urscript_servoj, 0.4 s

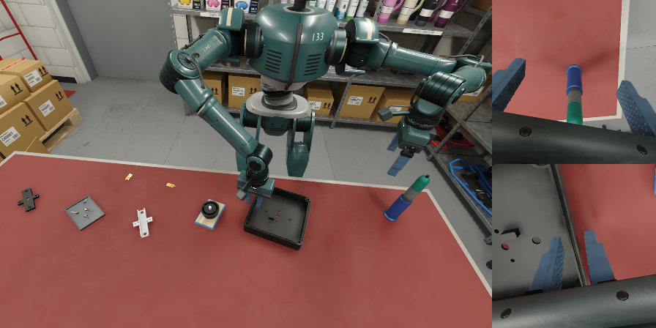R joints 93 18 -127 90 -87 53 86, 449 -86 41, 0 0 -100, -27 -96 0, 24. L joints 89 65 -81 114 -87 98 -61, 410 291 258, 0 1 -100, -94 34 0, 100. Torso joints 410. Base. Camera 901 -111 677, -70 -2 -71, -8 100 5
servoj([1.6175, 0.3071, -2.2235, 1.5747, -1.5189, 0.9326, 1.5056]) # right
rq_move(199) # right
servoj([1.5533, 1.1290, -1.4129, 1.9827, -1.5250, 1.7066, -1.0624]) # left
rq_move(22) # left
set_torso([0.410])
set_base([0.000, 0.000, 0.0000])

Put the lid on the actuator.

servoj([1.5754, 0.3094, -2.2041, 1.5537, -1.5546, 0.9388, 1.5075]) # right
servoj([1.5796, 1.1267, -1.4160, 1.9786, -1.5070, 1.7211, -1.0618]) # left
set_torso([0.401])
